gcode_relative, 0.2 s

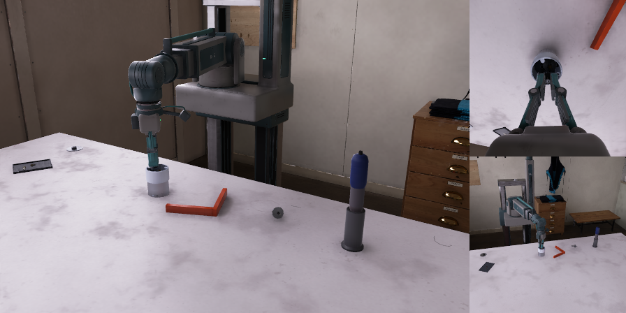R 569 154 99, 0 2 -100, 76 64 1, 9. Base. Camera 1387 972 515, -78 -53 -34, -56 83 0

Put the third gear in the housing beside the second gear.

G91 G1 X0.0 Y0.0 Z-1.1 A0.0 B0.0 C0.0 S0.0
